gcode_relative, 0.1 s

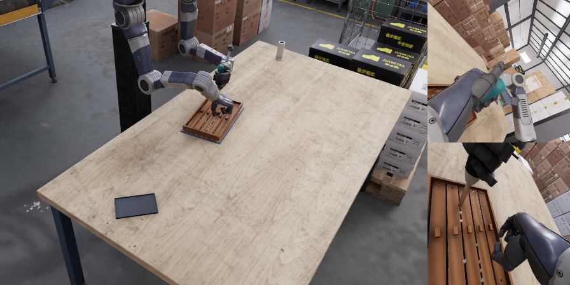R 527 -127 65, 0 0 -100, 48 88 0, 4, tips 18 33 106, 18 61 108, 6 44 75, -10 40 66, -21 39 60. L 426 -70 214, -28 -94 22, -96 29 2, 0, tips 65 -96 78, 21 -43 87, 5 -35 78, -11 -32 71, -30 -51 78. Base. Camera 1277 -1450 1115, -40 68 -62, 83 55 7

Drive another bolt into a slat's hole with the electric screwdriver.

T1 G91 G1 X0.0 Y0.0 Z0.0 A0.0 B0.0 C0.0 S4.0
T2 G91 G1 X0.1 Y-1.0 Z-1.0
